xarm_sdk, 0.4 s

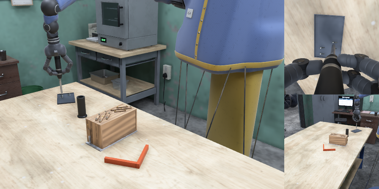R 754 -410 144, -6 -5 -100, 99 -14 -6, 16, tips 0 -24 159, 15 18 158, -15 11 160. Base. Camera 939 1100 593, -39 -85 -37, -91 41 0
arm.set_servo_cartesian([754.4, -410.5, 143.8, -176.8, 3.1, 82.0])
arm.set_gripper_position(87)
arm.move_thumb(0.0, -23.7, 158.9)
arm.move_index(15.2, 17.9, 158.3)
arm.move_middle(-15.2, 10.9, 159.7)
base.move(0.0, 0.0, 0.0)

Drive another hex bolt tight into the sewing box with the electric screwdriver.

arm.set_servo_cartesian([754.1, -409.6, 139.2, -177.4, 3.0, 80.8])
arm.set_gripper_position(5)
arm.move_thumb(0.0, -10.9, 152.2)
arm.move_index(15.2, 2.9, 150.4)
arm.move_middle(-15.2, 7.7, 158.4)
